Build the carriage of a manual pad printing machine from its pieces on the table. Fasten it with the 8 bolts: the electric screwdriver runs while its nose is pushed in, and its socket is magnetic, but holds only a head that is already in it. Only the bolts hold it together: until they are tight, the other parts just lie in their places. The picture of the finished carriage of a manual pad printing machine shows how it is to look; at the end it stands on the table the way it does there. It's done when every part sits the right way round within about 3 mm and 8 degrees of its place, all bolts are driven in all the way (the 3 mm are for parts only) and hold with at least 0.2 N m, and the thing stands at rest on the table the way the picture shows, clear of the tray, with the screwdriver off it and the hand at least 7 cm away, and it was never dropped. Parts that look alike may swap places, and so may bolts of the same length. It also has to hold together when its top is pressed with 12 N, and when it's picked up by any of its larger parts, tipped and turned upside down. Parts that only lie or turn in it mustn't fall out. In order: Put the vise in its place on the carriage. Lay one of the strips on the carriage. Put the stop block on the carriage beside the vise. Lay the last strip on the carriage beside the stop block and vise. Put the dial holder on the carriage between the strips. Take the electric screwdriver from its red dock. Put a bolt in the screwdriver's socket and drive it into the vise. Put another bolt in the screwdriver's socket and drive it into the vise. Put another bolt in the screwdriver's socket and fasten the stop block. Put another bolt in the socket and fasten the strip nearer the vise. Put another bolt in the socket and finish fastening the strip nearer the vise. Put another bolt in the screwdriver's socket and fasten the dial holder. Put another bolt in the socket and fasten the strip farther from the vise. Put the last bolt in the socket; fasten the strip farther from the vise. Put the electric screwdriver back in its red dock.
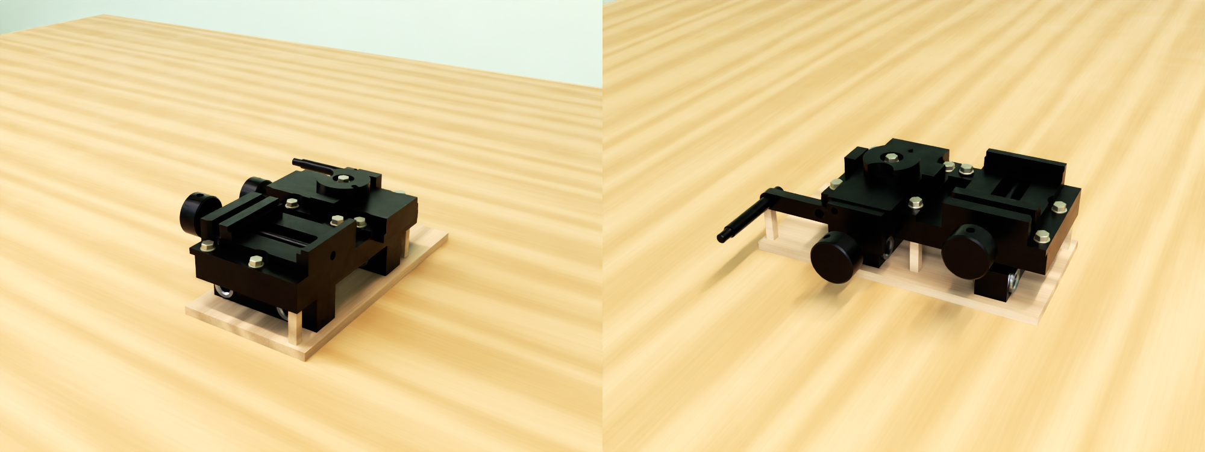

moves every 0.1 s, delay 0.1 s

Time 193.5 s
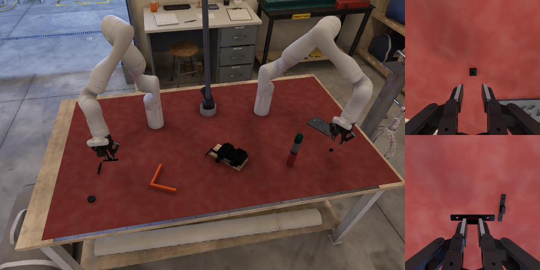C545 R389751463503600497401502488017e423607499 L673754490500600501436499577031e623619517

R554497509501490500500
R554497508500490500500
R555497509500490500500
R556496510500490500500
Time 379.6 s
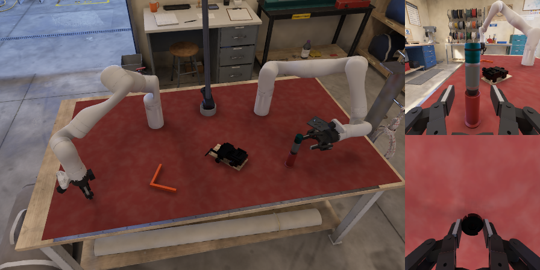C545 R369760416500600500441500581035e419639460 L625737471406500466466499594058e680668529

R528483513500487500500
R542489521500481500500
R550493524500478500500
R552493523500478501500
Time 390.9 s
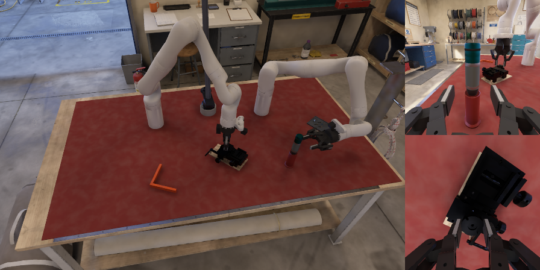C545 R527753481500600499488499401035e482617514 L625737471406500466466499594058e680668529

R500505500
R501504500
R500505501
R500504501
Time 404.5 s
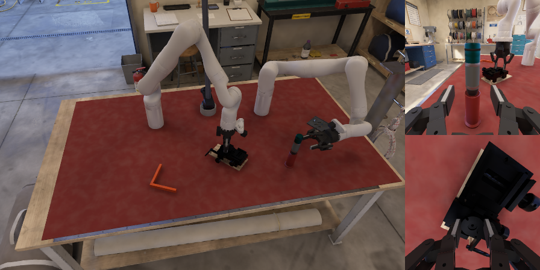C545 R527757481499600499489499401050e484619513 L625737471406500466466499594058e680668529

hold
hold
R500498500
R500494500
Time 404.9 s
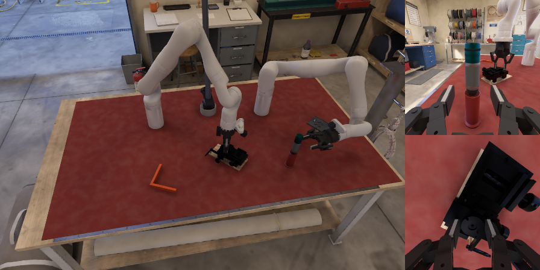C545 R527757481499600500489499401042e484619513 L625737471406500466466499594058e680668529

R500486499
R499476499
R493469496500499500500
R479469488500497500500
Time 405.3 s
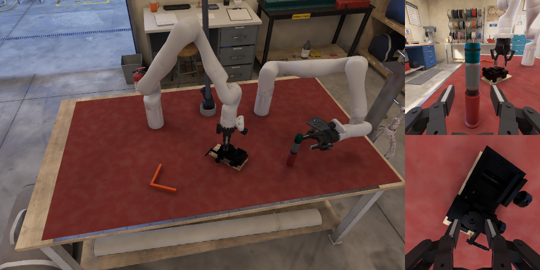C545 R527749481500600499489499401042e479615515 L625737471406500466466499594058e680668529

R465473481500495500500
R458477478500493500500
R456479479501492500500
R454480478501493500500
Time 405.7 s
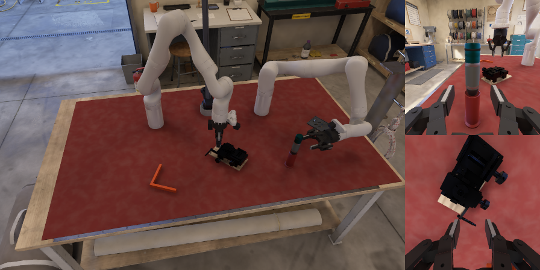C545 R512738474500600499498499400042e464608514 L625737471406500466466499594058e680668529

R454480478500493500500
R455480478500493500500
R455480478501493501500
R454480477501493501500
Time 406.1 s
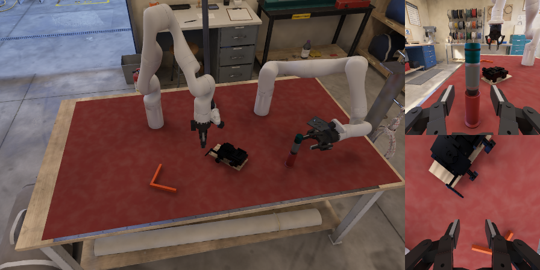C545 R493729464501600499508499400042e451603515 L625737471406500466466499594058e680668529

R455481477500493500500e480495504
R455481477500493500500
R455480477500493501500
R456480476500493501500
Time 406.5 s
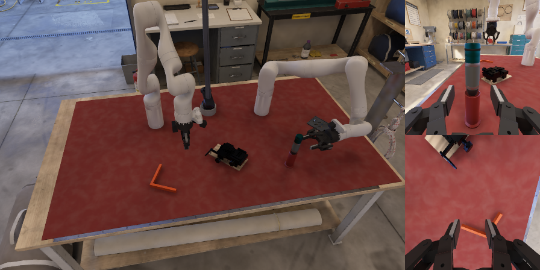C545 R473721455500600500519499402042e442601516 L625737471406500466466499594058e680668529

R456480476500493500500
R455480476501493500500
R456481478500493500500
R465485482500495500500
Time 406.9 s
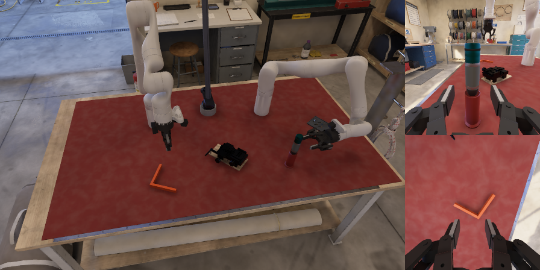C545 R454712445501600500530499405042e436601515 L625737471406500466466499594058e680668529

R475490487500496501500
R488496494
hold
hold
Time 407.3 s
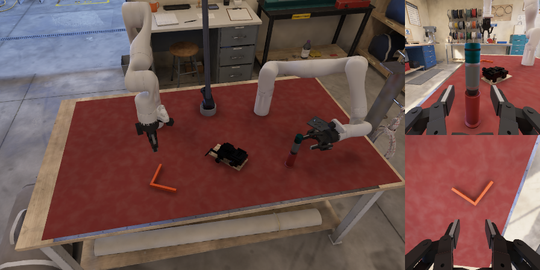C545 R445709441500600500535500406042e434601514 L625737471406500466466499594058e680668529

R501500500
hold
hold
hold
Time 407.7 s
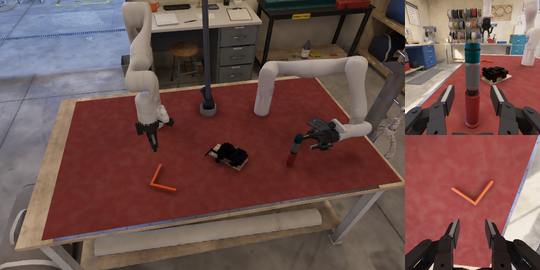C545 R445709441500600500534500406042e435601514 L625737471406500466466499594058e680668529

hold
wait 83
L494500498
L485501495
L478502492
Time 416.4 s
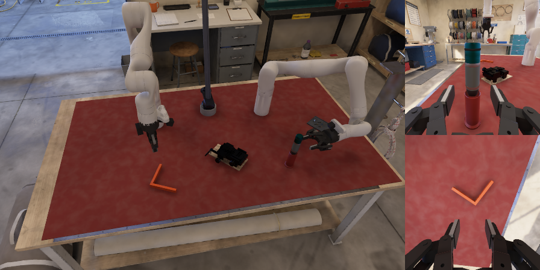C545 R445709441500600500534500406042e435601514 L622737470406500466466499594058e679667528

L477502492
L478501492
L481500493
L484500494
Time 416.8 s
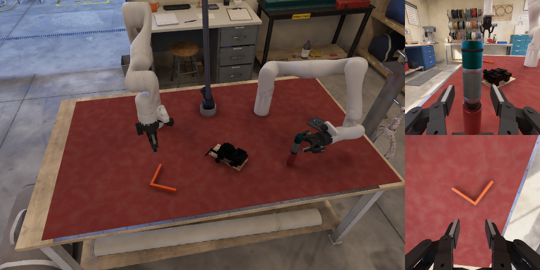C545 R445709441500600500534500406042e435601514 L613738467406500467467499594058e677667524

L488500495
L492500496
L495500498
L497500499
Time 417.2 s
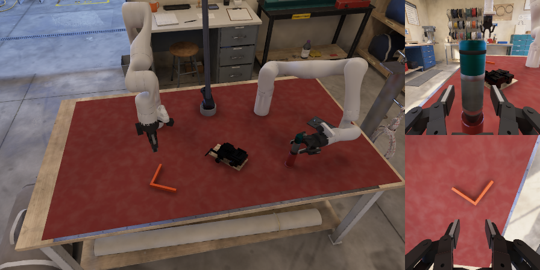C545 R445709441500600500534500406042e435601514 L609738465406500466466499594058e676666523

L498500499
hold
L499500500500500500460
L500500500500500500460
L500500500500500500460
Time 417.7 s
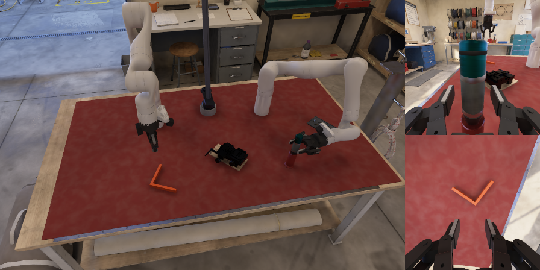C545 R445709441500600500534500406042e435601514 L608738465406500466466499594058e676666522

hold
L500500500500500500460
L500500500500500500490
L500499500500500500490
